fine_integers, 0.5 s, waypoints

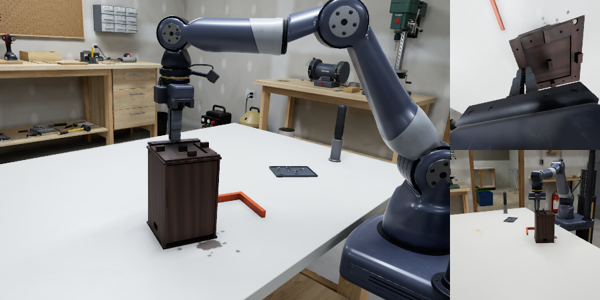R 520 337 218, 0 -1 -100, -94 33 0, 7. Base. Camera -118 867 436, 64 -71 -29, -73 -68 6
51971,33694,21798,18116,-25640,88,658,0,0,0

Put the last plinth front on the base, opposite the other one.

51900,33675,21257,18112,-25638,87,0,9,7,0
